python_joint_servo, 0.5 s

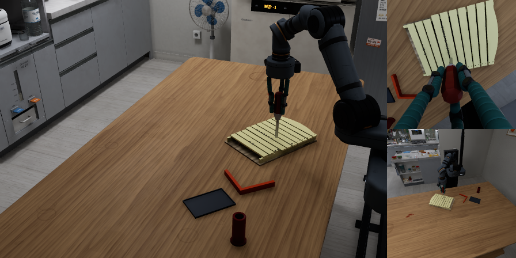R joints 1 43 32 89 -21 72 120, 499 -274 169, -3 1 -100, -5 -100 -1, 32. Torso joints 710. Base. Camera 192 1249 945, 34 -80 -49, -92 -39 -2
arm.servo_j([0.012, 0.746, 0.557, 1.549, -0.361, 1.252, 2.096])
arm.gripper.move(0.032)
torso.move(0.710)
base.move(0.000, 0.000, 0.000)

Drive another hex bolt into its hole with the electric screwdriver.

arm.servo_j([-0.026, 0.786, 0.536, 1.603, -0.327, 1.161, 2.123])
arm.gripper.move(0.020)
